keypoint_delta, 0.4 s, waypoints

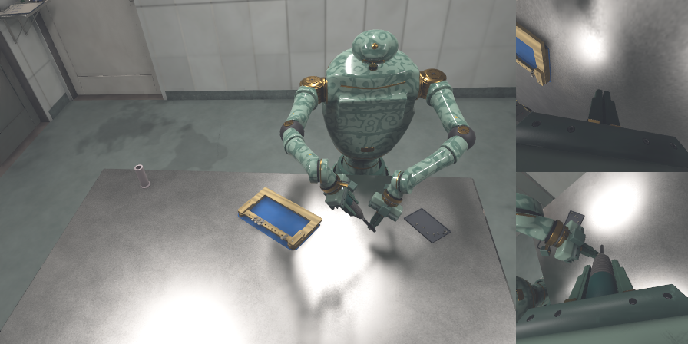R 212 1054 963, 54 84 -2, -36 21 -91, 35. L 296 1208 1004, -48 86 -18, 81 36 -46, 2. Base. Camera 1282, -7 66 74, 99 11 0

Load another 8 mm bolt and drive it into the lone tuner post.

R500499500496502492503497510 L520504487477483481481488502 B500500500
